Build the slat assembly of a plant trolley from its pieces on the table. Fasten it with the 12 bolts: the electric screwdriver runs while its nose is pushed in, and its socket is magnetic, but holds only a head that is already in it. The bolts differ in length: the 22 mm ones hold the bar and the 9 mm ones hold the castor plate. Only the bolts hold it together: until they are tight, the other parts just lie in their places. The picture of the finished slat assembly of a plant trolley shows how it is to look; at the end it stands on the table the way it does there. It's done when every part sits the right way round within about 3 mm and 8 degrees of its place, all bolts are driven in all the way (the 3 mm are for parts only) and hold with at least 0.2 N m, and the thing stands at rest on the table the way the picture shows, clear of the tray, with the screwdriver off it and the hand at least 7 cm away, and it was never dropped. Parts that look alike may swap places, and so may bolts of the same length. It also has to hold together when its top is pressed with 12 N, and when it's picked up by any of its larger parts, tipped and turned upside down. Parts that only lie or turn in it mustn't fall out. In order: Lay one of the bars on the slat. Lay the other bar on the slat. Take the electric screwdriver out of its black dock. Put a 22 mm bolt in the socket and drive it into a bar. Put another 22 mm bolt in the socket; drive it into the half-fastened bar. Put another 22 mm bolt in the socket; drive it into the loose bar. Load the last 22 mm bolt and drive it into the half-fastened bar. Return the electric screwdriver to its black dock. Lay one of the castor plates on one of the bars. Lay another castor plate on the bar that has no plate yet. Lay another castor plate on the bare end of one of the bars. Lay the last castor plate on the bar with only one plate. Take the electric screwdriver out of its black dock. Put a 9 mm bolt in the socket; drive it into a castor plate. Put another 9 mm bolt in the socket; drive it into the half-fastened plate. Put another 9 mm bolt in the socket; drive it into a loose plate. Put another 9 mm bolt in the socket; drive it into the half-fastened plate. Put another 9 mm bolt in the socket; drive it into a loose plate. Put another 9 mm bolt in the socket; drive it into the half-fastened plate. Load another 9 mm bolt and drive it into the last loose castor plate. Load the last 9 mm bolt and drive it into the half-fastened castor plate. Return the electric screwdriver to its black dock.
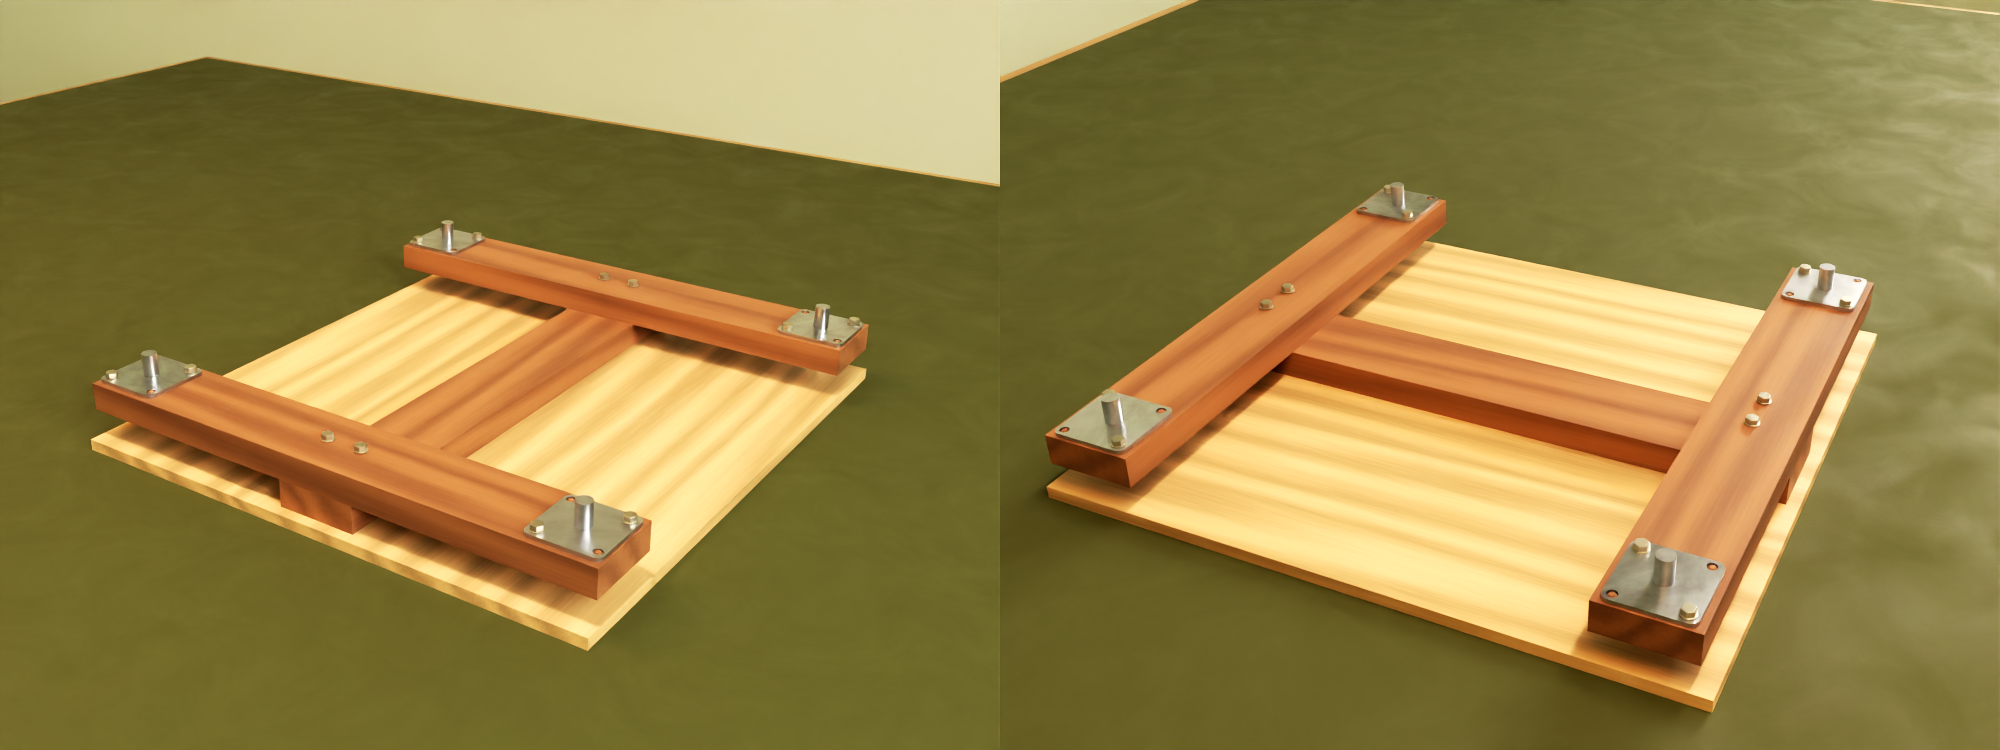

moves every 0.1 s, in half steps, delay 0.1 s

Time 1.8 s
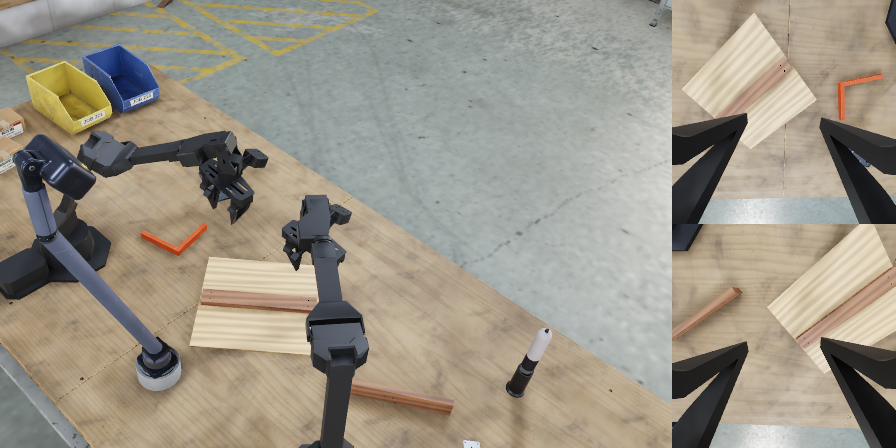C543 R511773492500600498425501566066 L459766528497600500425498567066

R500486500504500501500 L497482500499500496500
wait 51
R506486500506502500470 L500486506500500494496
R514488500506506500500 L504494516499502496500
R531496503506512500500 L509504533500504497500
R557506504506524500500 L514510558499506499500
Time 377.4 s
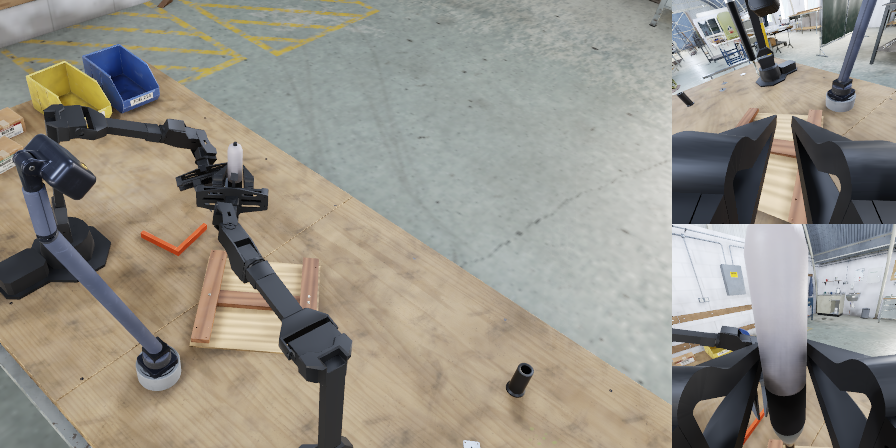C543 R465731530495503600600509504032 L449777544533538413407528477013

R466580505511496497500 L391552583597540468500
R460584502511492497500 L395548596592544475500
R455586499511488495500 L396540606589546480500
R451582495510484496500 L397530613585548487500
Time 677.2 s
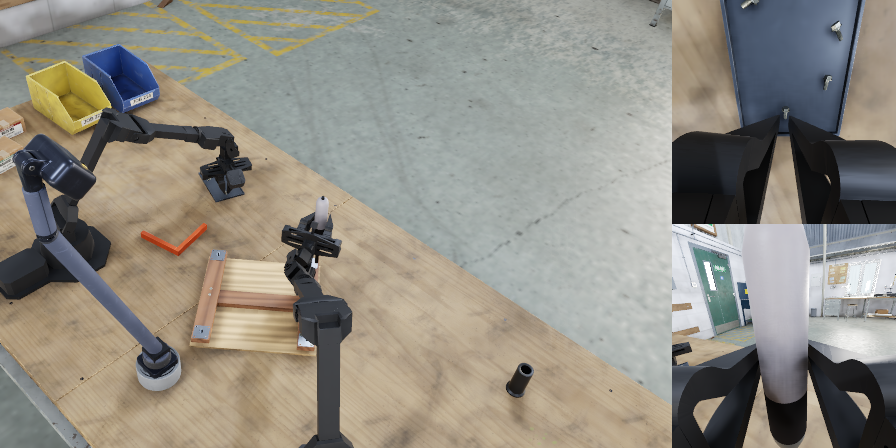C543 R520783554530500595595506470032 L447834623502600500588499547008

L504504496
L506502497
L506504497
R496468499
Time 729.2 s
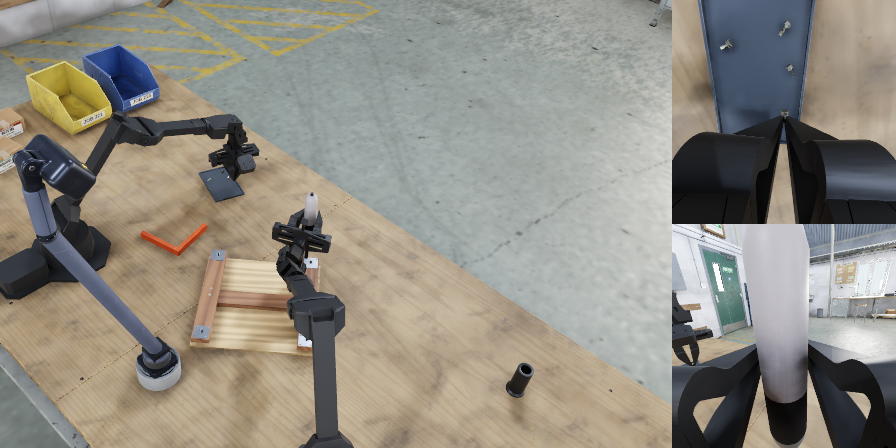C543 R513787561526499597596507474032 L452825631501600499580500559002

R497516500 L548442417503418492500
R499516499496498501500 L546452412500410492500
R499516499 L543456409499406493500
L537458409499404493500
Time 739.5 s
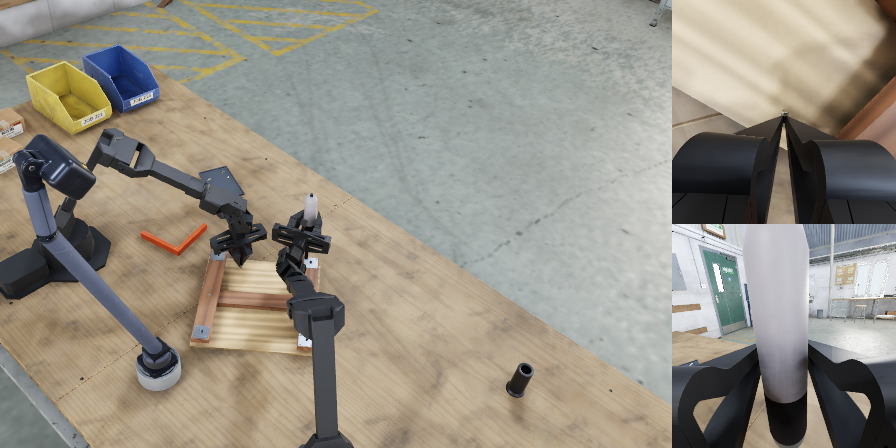C543 R513787561526499597596506474032 L465834550501600498416500446002

R503370497525500503500
R504358496
R509344495525502503500
R503344492521502502500
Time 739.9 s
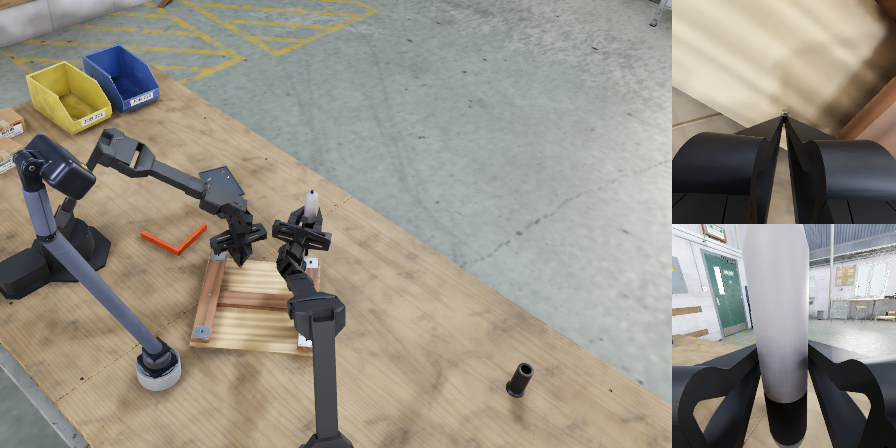C543 R513782561526497597596508475032 L465834550501600498416500446002

R493346490517502500500 L496506499500500500500
R479330487518504499500 L500494500500500497500
R461314482524504499500 L506480500500500494500
R434302472530506499500 L510466502499500493500
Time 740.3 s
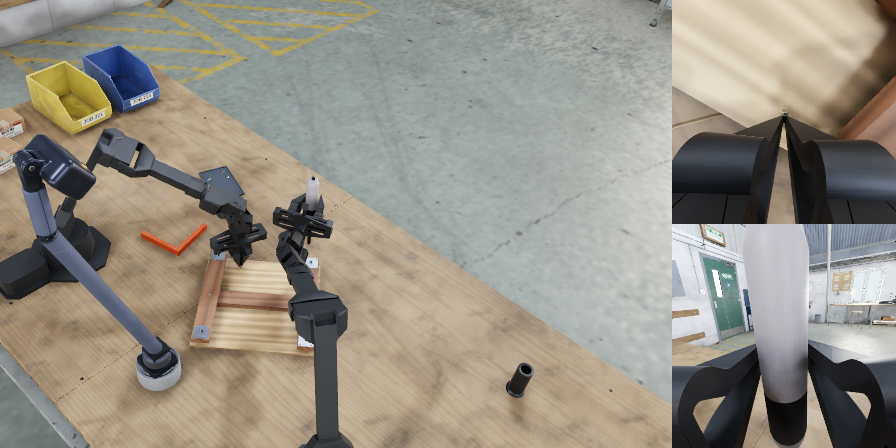C543 R512769561528495596596505472032 L465834550501600498416500446002

R417300460534508501500 L513452502500500492500
R413300445534512503500 L511432503499500490500
R419300431532514505500 L513410502497500489500
R427302421530518508500 L506400489489504488500
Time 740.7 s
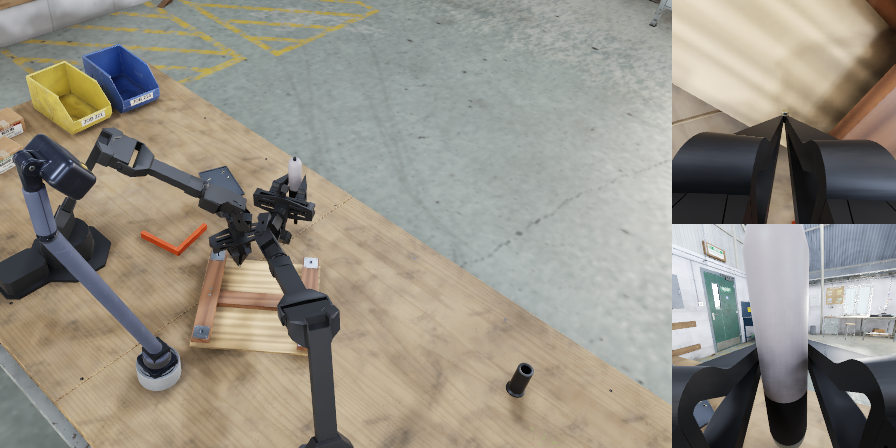C543 R498751557533485593594505467032 L464830550501600498416499446002

R432306412524518510500 L492402474479506493500
R438318401517518514500 L480410444463510494500
R438332390511516517500 L470418417448514492500
R439348381504514518500 L461420393435516487500
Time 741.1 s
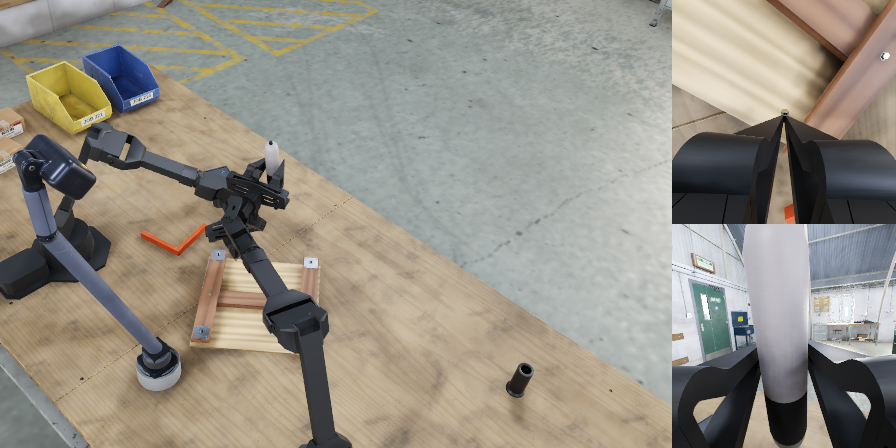C543 R487735548541483590591507459032 L461821545500599485413493451002

R439364379497510520500 L456416382425516483500
R447384384494506520500 L460398380418512476500
R458402396493504518500 L467380388416510470500
R479420418495502515500 L474366398414504466500
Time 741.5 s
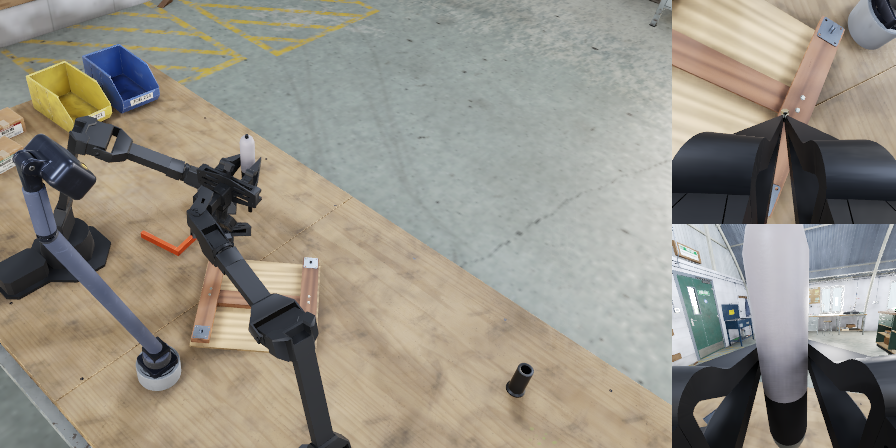C543 R473724532547494588588507453032 L453809524504582442407482468002

R494432439500502514500 L480360411414498460500
R509440458 L491358428415488455500
R516446471508500509500 L502360448415476452500
L517372478419460450500
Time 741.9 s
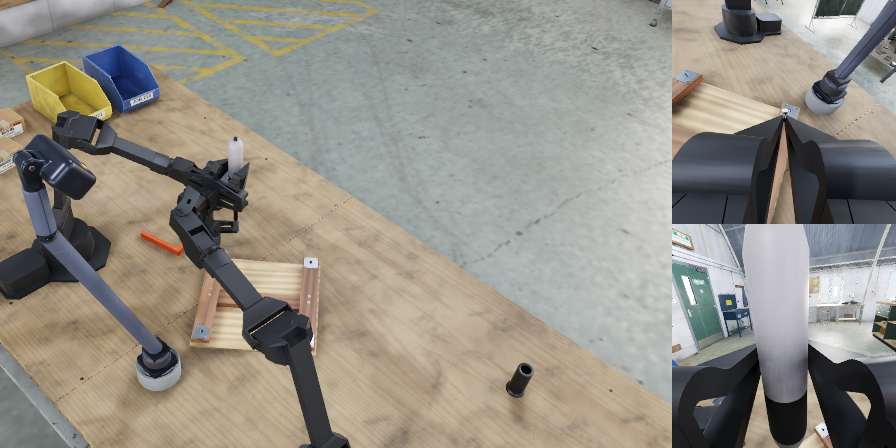C543 R470724527548500588588508452032 L451791510519545413404489473002

R517446478510500504500 L528388509423446452500
R517446478 L537408547433432453500
L538426577441420459500
R517450483 L536444590455420468500
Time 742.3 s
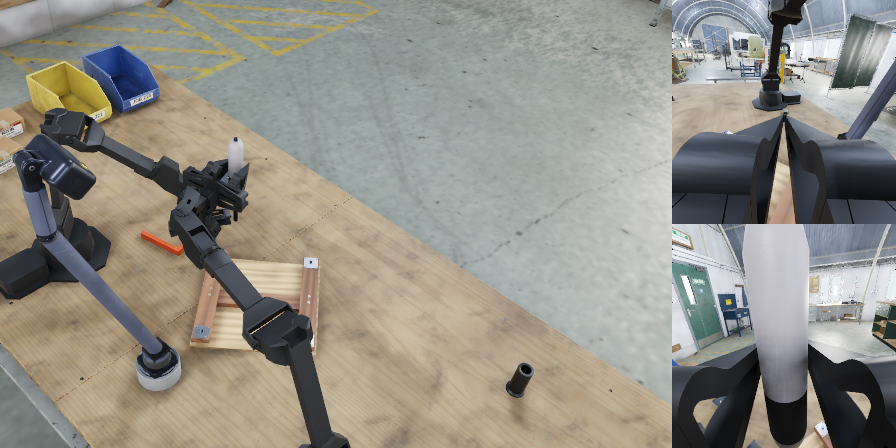C543 R470724527548500588588507452032 L456778513553502415415497447002

R516454488 L534460587466426477500
R516456488508500503500 L536470563478442485500
L540476536486458491500
R517456489 L538474505
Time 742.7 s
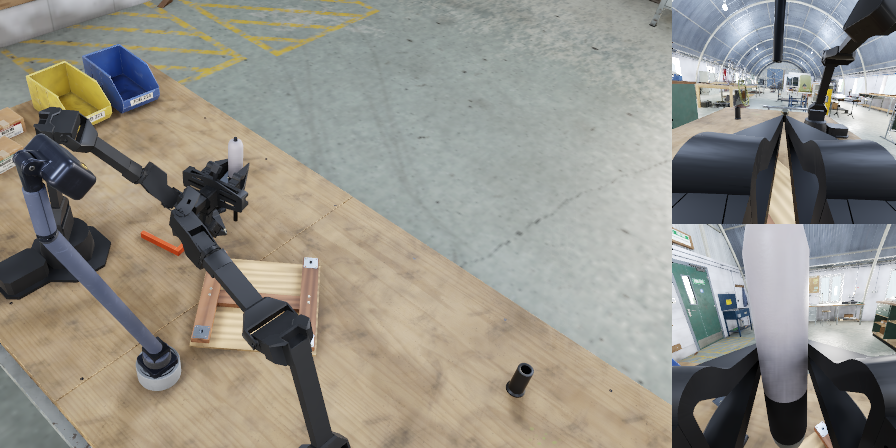C543 R470724527548500588588507452032 L461775524577486438437494423002

L534472487494490497500
L527464482496496496500
L519454485497498491500
L512456489
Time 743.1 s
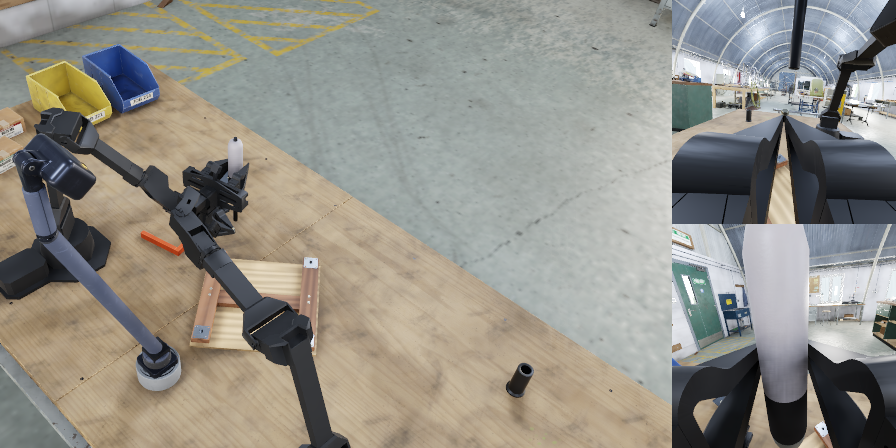C543 R470724527548500588588507453032 L466774523581486444443492419002

L507458493
hold
hold
hold
hold
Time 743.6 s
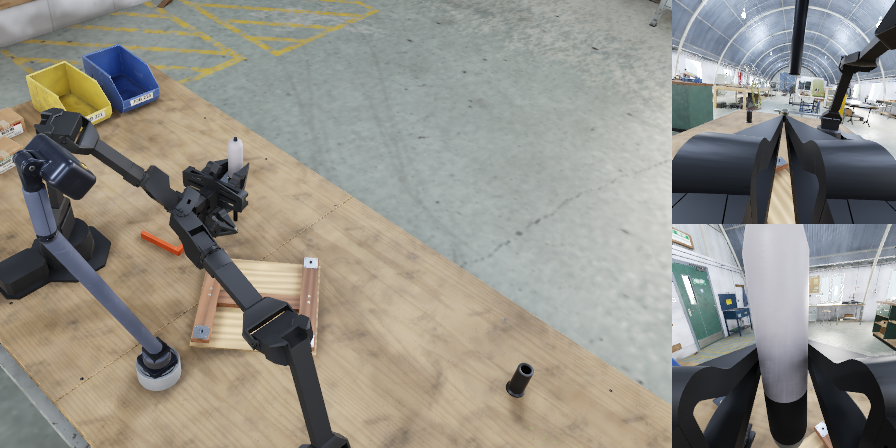C543 R470724527548500588588507453032 L467772523582485444443492418002

L500464497499502490500
hold
hold
hold
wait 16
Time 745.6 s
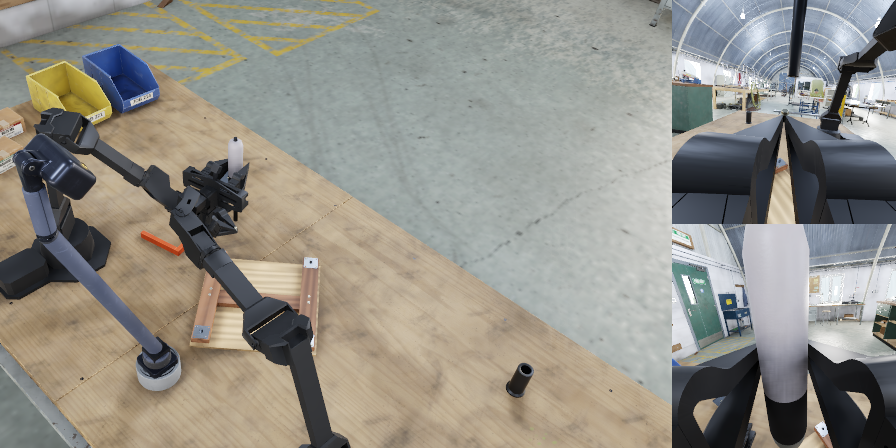C543 R470724527548500588588507453032 L467772522581485444442493419002

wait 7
L499468499
R516454488 L499464496
L496456493
L496446490500502492500
L495434489499504490500
L495432489
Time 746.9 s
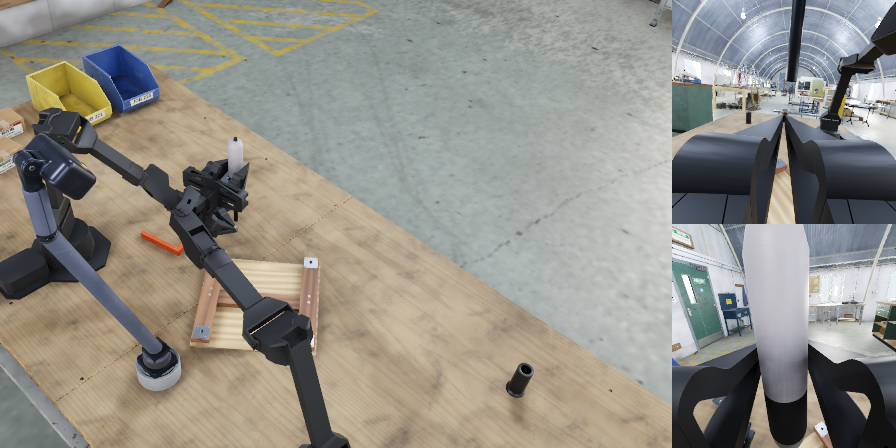C543 R470724527548500588588507453032 L467770522581485444442493419002

L497434491
L496438493
R514456486 L497444494
R514460489 L496448496499502490500
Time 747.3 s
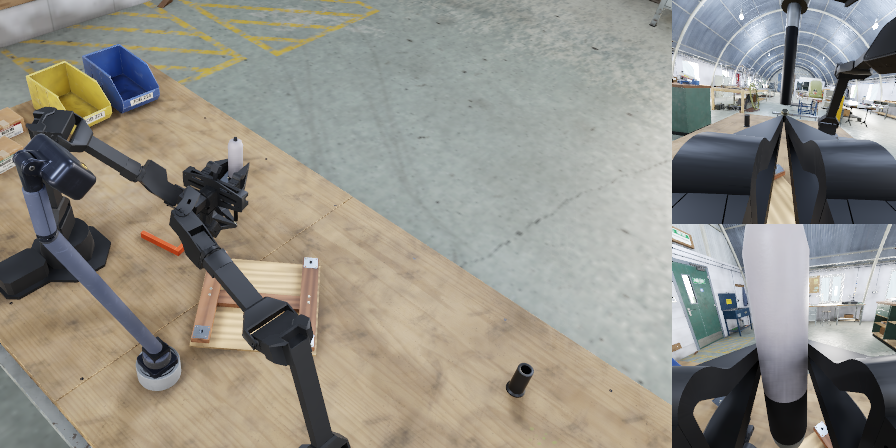C543 R470724527548500588588507453032 L467766521581485443442493419002

R514462489507500504500 L496450496
hold
R514464489
L499460499
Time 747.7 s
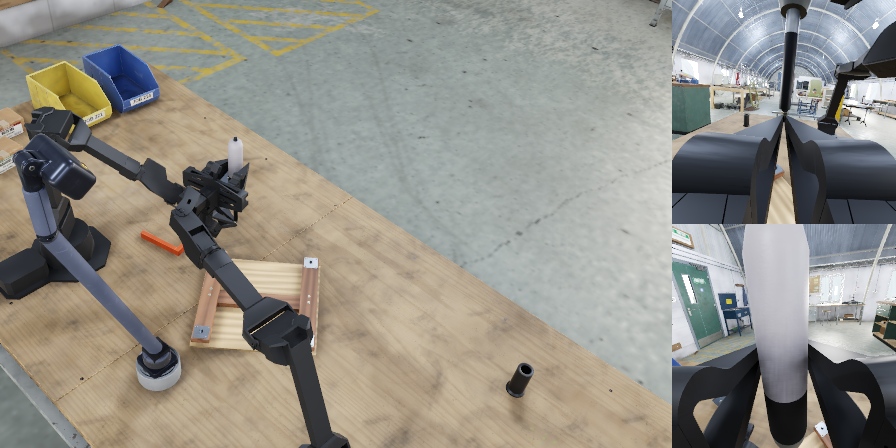C543 R470724527547500588588507453032 L467765521581486443441492419002

L503468497499500490500
L503470497
L504470496
hold
L506468492
hold
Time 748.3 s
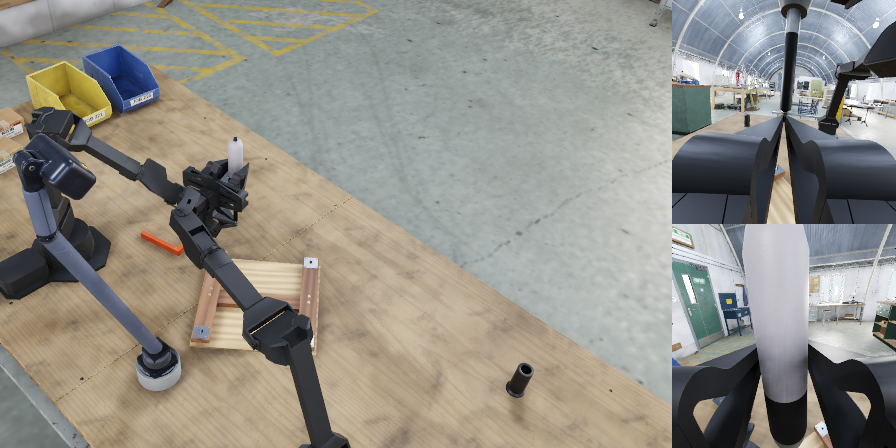C543 R470724527547500588588507453032 L467765521581485443442493419002

hold
hold
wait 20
L501464499502500493500
R512464489 L500458503503500494500
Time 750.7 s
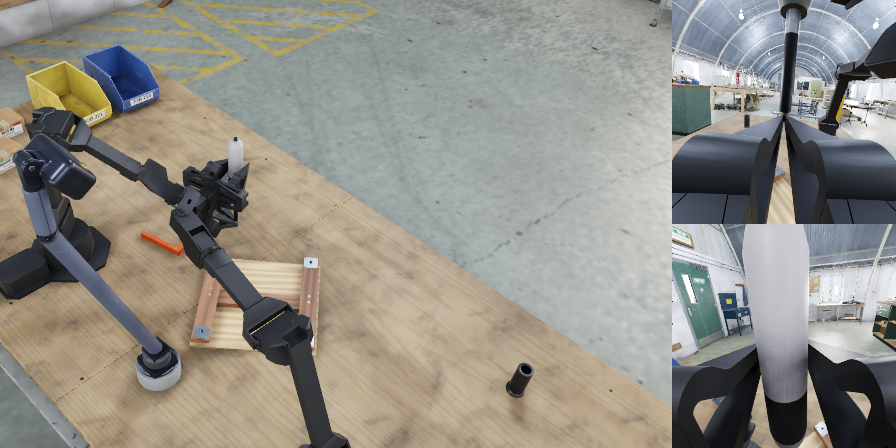C543 R470724527547500588588507453032 L467765521581485443442493419002

L497456503508500503500
R509466489507500504500 L494454503514500509500
L494454503521500513500
L494454503522500515500
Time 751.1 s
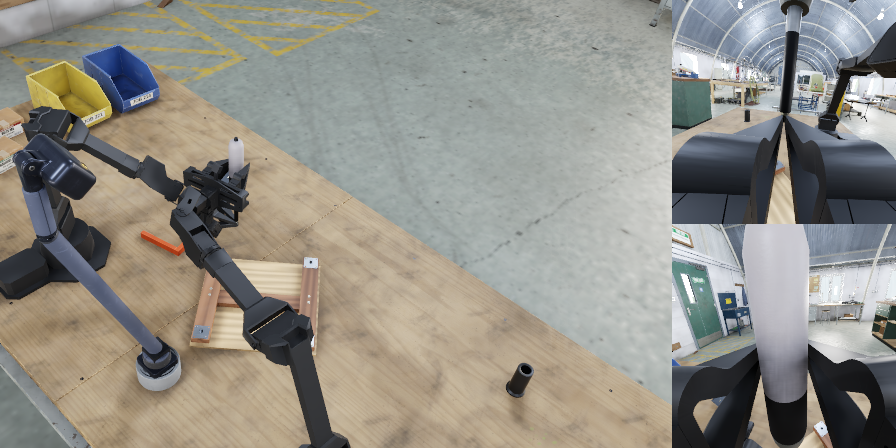C543 R470724527548501588588507452032 L467765521581494442442492419002

R512464489 L496452504525500515500
R516460488 L497452506525502515500
R516460488508496506500 L500456506522504509500
R516460488508490506500 L504464507518510505500
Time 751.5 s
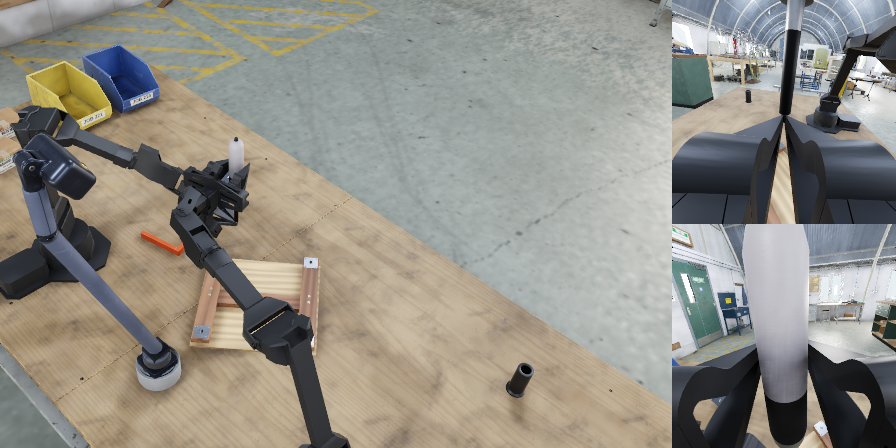C543 R470724527548501588588507452032 L467765521580512442442492419002

R513460488508484506500 L503466506513514499500
R512458486508478506500 L504464504506520494500
R512462489508476506500 L506468503502522493500
R512462489508476506500 L506468503500524492500
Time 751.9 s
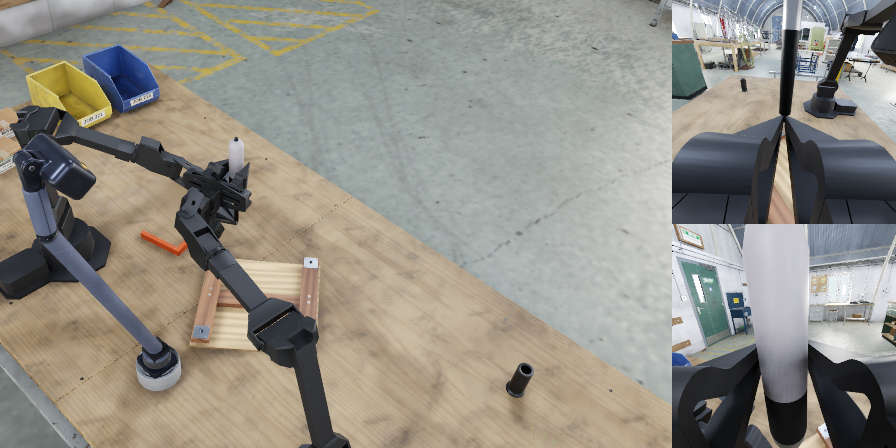C543 R470724528541500591591507459032 L467765521575522438437496423001

R512460489508476506500 L504468501500524492500
R510460487507476504500 L504468501499524493500
R510460487507476504500 L503468500499524493500
R510460487508476506500 L503468503499524493500
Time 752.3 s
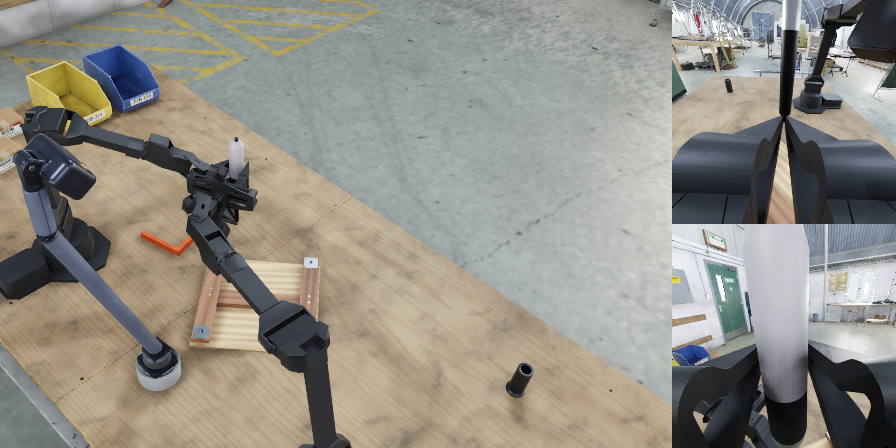C543 R469724528527500596596507473032 L467765521565522427426497433001

R510460487508476506500 L503468503497524491500
R510460487508476506500 L503468503497524491500
R509462486507476504500 L501468501499524493500
R509462486507476504500 L501468501500524492500
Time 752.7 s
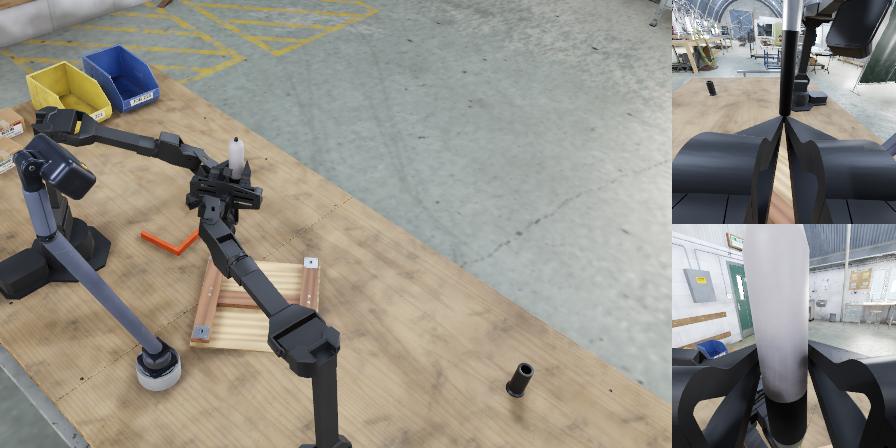C543 R468724528515500599599507485032 L467764521556522420418496442002

R509462486507476504500 L501470501500524492500
R509462489507476504500 L503470503497522491500
R510462487507480504500 L503470506499520493500
R512462486507484504500 L501472504499516493500
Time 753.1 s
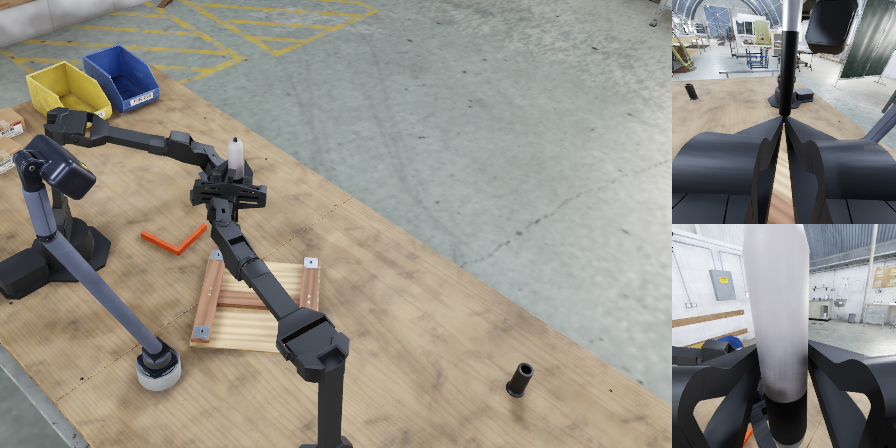C543 R467724528500500600600508500032 L466764521543522412411497455001

hold
hold
hold
hold
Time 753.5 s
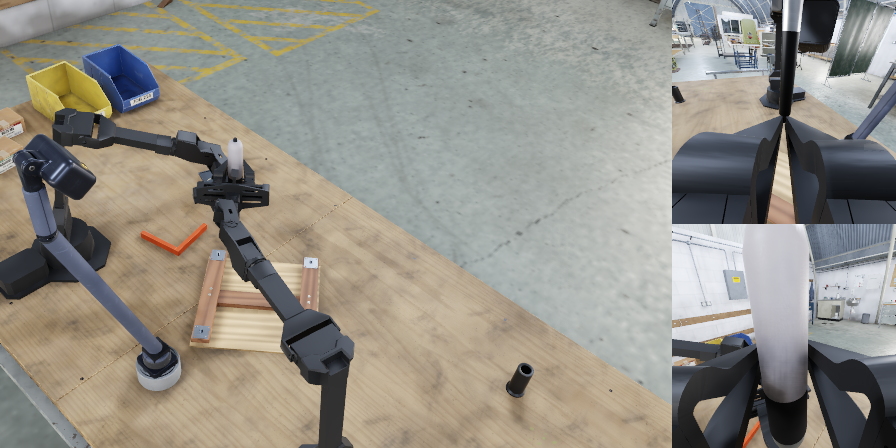C543 R466724528494500600600508506032 L466765521538522410408497461002

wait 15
L504470504497500491515
L504470504497500491506
R516460488
R512460489 L503478503499498493500
